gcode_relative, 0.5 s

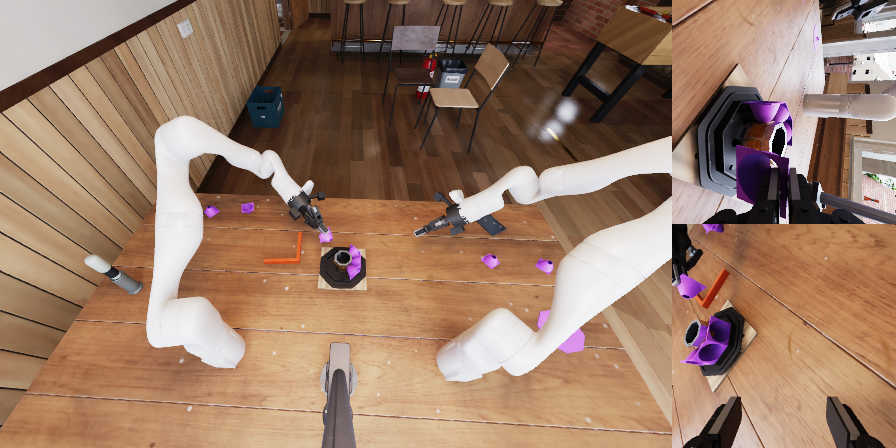R 446 -277 124, 1 68 -73, 61 -58 -53, 67. L 432 77 130, -61 -69 -39, -26 -28 92, 6. Camera -85 4 819, 62 3 -79, 5 -100 0

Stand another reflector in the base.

T1 G91 G1 X-21.5 Y-105.8 Z-15.0 A-18.8 B10.2 C-25.1 S66.6
T2 G91 G1 X-18.9 Y-15.2 Z-34.7 A0.2 B-0.5 C-1.5 S0.0
